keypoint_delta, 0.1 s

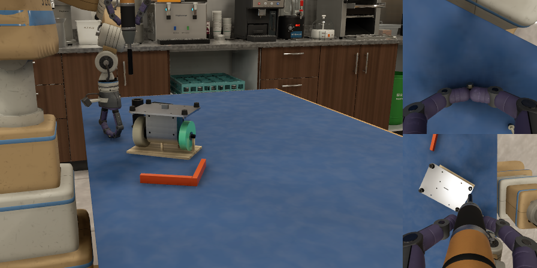R -186 21 1144, 1 100 0, -99 1 -16, 30, tips 0 -23 146, 0 23 146. L -278 379 1295, 1 100 0, -68 1 73, 0, tips 0 8 130, 0 -7 130. Base. Camera 1139, 0 27 96, 100 0 0

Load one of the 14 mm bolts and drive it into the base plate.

R500499500485500498514500503t500525489i500465483 L500501501498499501498499501t500494496i500509495
